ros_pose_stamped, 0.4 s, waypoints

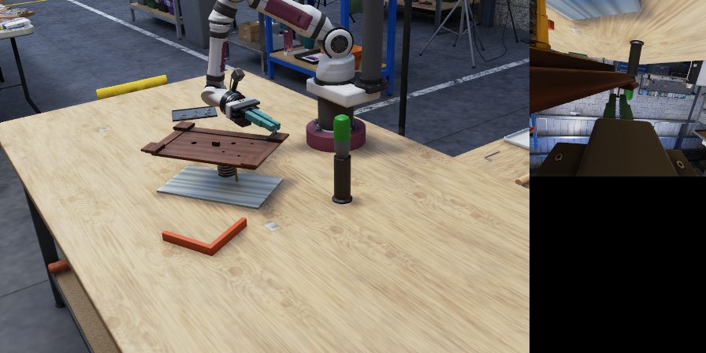R 277 106 151, -13 98 -12, -99 -14 -4, 6. Camera 957 1205 667, -45 -77 -45, -84 53 -6
pose: {position: {x: 0.2766, y: 0.1060, z: 0.1510}, orientation: {x: -0.573, y: 0.481, z: 0.490, w: 0.447}}
gripper: {position: 0.0060}

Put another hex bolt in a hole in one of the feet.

pose: {position: {x: 0.2776, y: 0.1060, z: 0.1472}, orientation: {x: -0.573, y: 0.482, z: 0.489, w: 0.447}}
gripper: {position: 0.0000}
